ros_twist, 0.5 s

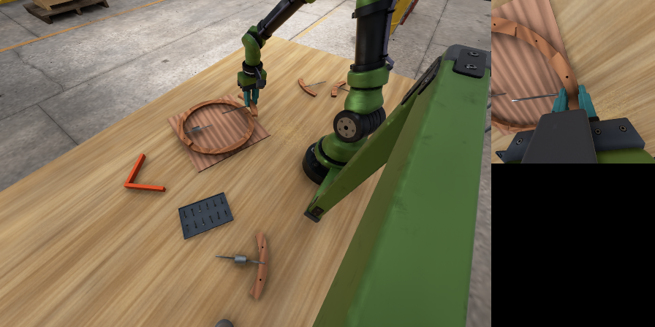R 373 -46 78, 2 0 -100, -43 -90 0, 23. Camera 23 444 534, 34 -44 -83, -79 -61 0

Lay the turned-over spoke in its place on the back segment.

twist: {linear: {x: 0.012, y: 0.021, z: -0.055}, angular: {x: 0.00, y: 0.00, z: 0.00}}
gripper: {position: 0.000}
